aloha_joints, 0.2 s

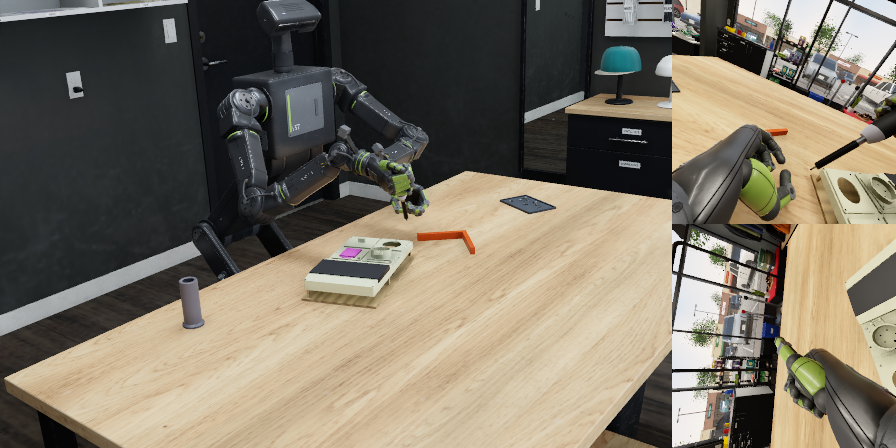R joints 36 25 -18 98 7 -48 147, 686 -233 248, 83 53 18, 53 -67 -52, 0, tips 65 95 80, 22 37 74, 5 32 69, -11 31 68, -28 42 73. L joints 57 10 -82 91 -5 -64 144, 567 -121 77, 45 -72 -52, -86 -51 -3, 1, tips 18 -35 106, 18 -60 108, 7 -43 74, -10 -40 66, -22 -39 59. Torso joints 338. Base. Camera 1712 -1724 731, -62 71 -32, 76 64 -6
[1.000, 0.183, -1.439, 1.594, -0.092, -1.120, 2.521, 0.01, 0.018, -0.035, 0.106, 0.018, -0.060, 0.108, 0.007, -0.043, 0.074, -0.010, -0.040, 0.066, -0.022, -0.039, 0.059, 0.624, 0.431, -0.310, 1.704, 0.120, -0.833, 2.564, 0.00, 0.065, 0.095, 0.080, 0.022, 0.037, 0.074, 0.005, 0.032, 0.069, -0.011, 0.031, 0.068, -0.028, 0.042, 0.073, 0.338, 0.000, 0.000, 0.000]

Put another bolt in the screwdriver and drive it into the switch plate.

[0.996, 0.087, -1.454, 1.605, -0.099, -1.208, 2.526, 0.01, 0.018, -0.035, 0.106, 0.018, -0.059, 0.108, 0.007, -0.043, 0.074, -0.010, -0.040, 0.066, -0.021, -0.039, 0.059, 0.534, 0.517, -0.284, 1.840, 0.017, -0.846, 2.526, 0.00, 0.064, 0.096, 0.080, 0.022, 0.039, 0.068, 0.005, 0.035, 0.063, -0.011, 0.032, 0.063, -0.028, 0.042, 0.072, 0.339, 0.000, 0.000, 0.000]
